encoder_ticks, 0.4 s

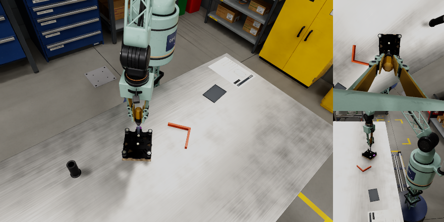R joints 66 47 112 3 23 -2, 325 -644 224, 0 3 -100, -91 -41 -1, 32. Torso joints 303. Base. Camera 683 -1148 1011, -26 59 -76, 86 51 9
2797,2580,3318,2077,2310,2024,32,303,0,0,2048

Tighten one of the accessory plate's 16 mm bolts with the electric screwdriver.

2798,2581,3316,2076,2310,2024,0,303,0,0,2048
